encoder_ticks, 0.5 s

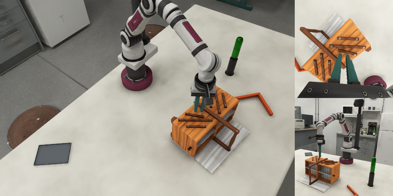R joints 13 31 85 -21 76 -159, 430 -99 192, -1 0 -100, -82 -57 1, 12. Camera 645 -603 921, -44 45 -78, 77 64 -6
2196,2400,3018,1807,2916,239,12

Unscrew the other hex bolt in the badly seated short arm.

2175,2419,2989,1803,2918,261,12
